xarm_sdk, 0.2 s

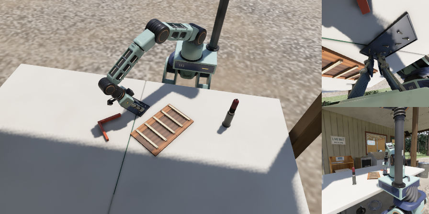R 433 -248 34, -34 48 -81, -82 -57 0, 13. Base. Camera 1290 -49 1035, -66 -6 -75, -15 99 5
arm.set_servo_cartesian([433.2, -248.4, 33.9, 180.0, 36.0, -55.1])
arm.set_gripper_position(78)
base.move(0.0, 0.0, 0.0)

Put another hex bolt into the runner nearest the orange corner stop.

arm.set_servo_cartesian([432.0, -250.3, 29.9, 180.0, 36.0, -55.1])
base.move(0.0, -0.1, 0.0)
